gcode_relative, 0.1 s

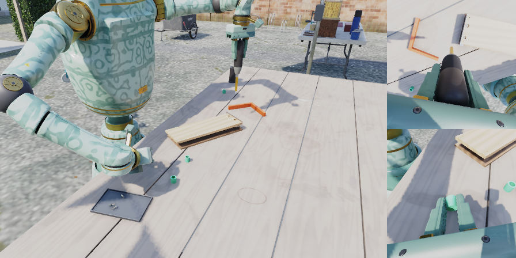R 328 -259 43, -19 82 -54, 89 37 26, 17. L 476 230 292, 0 0 -100, -58 -82 0, 36. Base. Camera 813 -886 577, -38 79 -48, 90 44 0

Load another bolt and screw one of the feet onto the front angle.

T1 G91 G1 X-0.2 Y-0.2 Z-4.6 A0.2 B4.5 C-3.3 S14.8
T2 G91 G1 X0.0 Y0.0 Z0.0 A0.0 B0.0 C0.0 S25.8
